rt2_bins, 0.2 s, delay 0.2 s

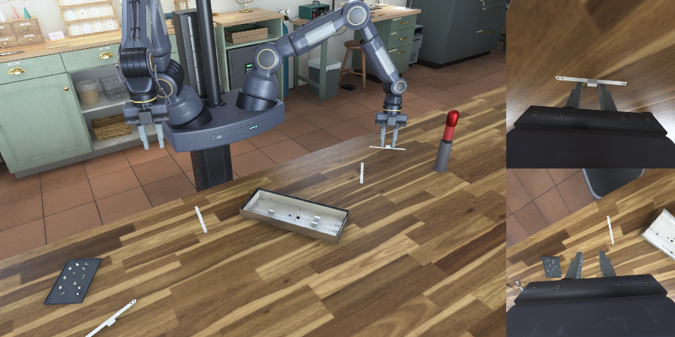R 342 -337 275, 0 -1 -100, 34 94 -1, 30. L 386 548 22, 23 -22 -95, 69 72 0, 30. Base. Camera 1277 -508 742, -76 38 -53, 48 87 -6

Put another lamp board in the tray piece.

0 128 128 128 128 128 128 185 127 128 129 144 142 129 184 128 128 128
